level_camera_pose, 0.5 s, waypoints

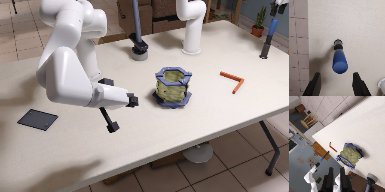R -46 558 684, 69 55 47, -72 60 35, 11. L 732 528 1437, 0 100 0, -86 0 -51, 56. Camera 1572, 0 62 79, 100 0 0
R488639421569555547428560535011 L683632609500600500414500449056

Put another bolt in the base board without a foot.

R468639417562566542431521569011
